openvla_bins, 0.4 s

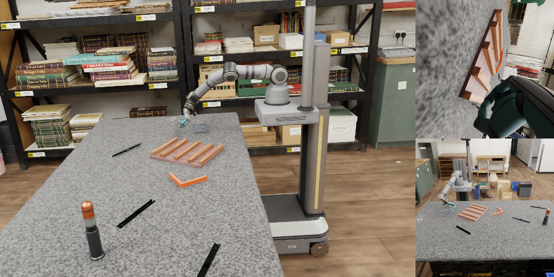R -168 -67 2050, -68 74 0, 35 33 -88, 0, tips 15 34 90, 16 44 91, 6 36 58. Base. Camera 743, -6 -93 -36

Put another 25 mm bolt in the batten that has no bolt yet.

128 128 127 128 128 128 0 128 128 128 128 128 128 128 128 128 112 197 128
